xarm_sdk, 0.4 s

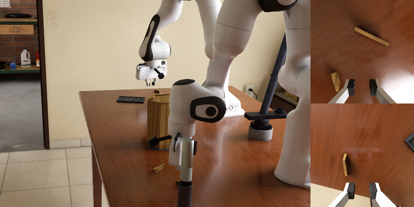R 301 -749 60, 0 -1 -100, 93 37 0, 26. L 458 282 48, 0 0 -100, -49 -87 0, 26. Camera 859 1436 626, -25 -92 -29, -97 25 3
right.set_servo_cartesian([300.8, -749.1, 59.6, -180.0, 0.5, 112.0])
right.set_gripper_position(271)
left.set_servo_cartesian([457.7, 282.4, 47.5, 180.0, -0.1, -29.6])
left.set_gripper_position(272)

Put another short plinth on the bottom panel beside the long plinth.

right.set_servo_cartesian([263.9, -749.0, 40.3, -179.9, 0.4, 112.2])
left.set_servo_cartesian([457.6, 282.4, 47.6, 179.9, -0.1, -29.7])
